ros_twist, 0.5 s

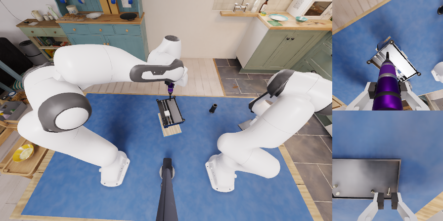R 383 -726 34, -2 1 -100, 42 -91 -2, 12. L 467 -5 365, 1 -1 -100, -42 -91 0, 37. Camera -89 3 901, 55 2 -83, 4 -100 0

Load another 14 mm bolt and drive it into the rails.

right_twist: {linear: {x: -0.001, y: -0.002, z: -0.007}, angular: {x: -0.01, y: -0.02, z: 0.01}}
right_gripper: {position: 0.012}
left_twist: {linear: {x: 0.000, y: 0.000, z: 0.000}, angular: {x: 0.00, y: 0.00, z: 0.00}}
left_gripper: {position: 0.000}
